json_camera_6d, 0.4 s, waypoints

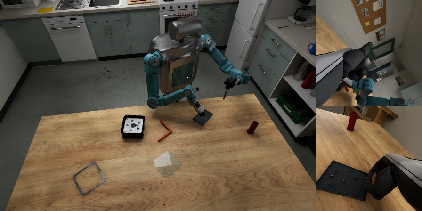R 311 66 1372, 18 56 81, 54 63 -55, 0, tips 17 41 106, 19 53 107, 7 45 63. L 429 -180 1229, -94 -32 -12, 19 -79 58, 0, tips 65 -96 79, 21 -31 71, 5 -31 61. Base. Camera 1902, -3 -67 -75
{"right": {"position": [0.311, 0.066, 1.372], "rotation": [0.821, -0.537, 0.192, 0.543, 0.633, -0.552], "gripper": 0.000, "thumb": [0.017, 0.041, 0.106], "index": [0.019, 0.053, 0.107], "middle": [0.007, 0.045, 0.063]}, "left": {"position": [0.429, -0.180, 1.229], "rotation": [0.280, -0.527, -0.803, 0.189, -0.789, 0.584], "gripper": 0.000, "thumb": [0.065, -0.096, 0.079], "index": [0.021, -0.031, 0.071], "middle": [0.005, -0.031, 0.061]}, "base": [0.000, 0.000, 0.000]}

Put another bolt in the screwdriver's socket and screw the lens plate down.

{"right": {"position": [0.310, 0.036, 1.338], "rotation": [0.821, -0.537, 0.193, 0.543, 0.634, -0.550], "gripper": 0.000, "thumb": [0.021, 0.057, 0.095], "index": [0.022, 0.039, 0.096], "middle": [0.007, 0.045, 0.063]}, "left": {"position": [0.429, -0.181, 1.228], "rotation": [0.276, -0.528, -0.803, 0.189, -0.789, 0.584], "gripper": 0.000, "thumb": [0.064, -0.096, 0.079], "index": [0.022, -0.032, 0.065], "middle": [0.005, -0.034, 0.058]}, "base": [0.000, 0.000, 0.000]}
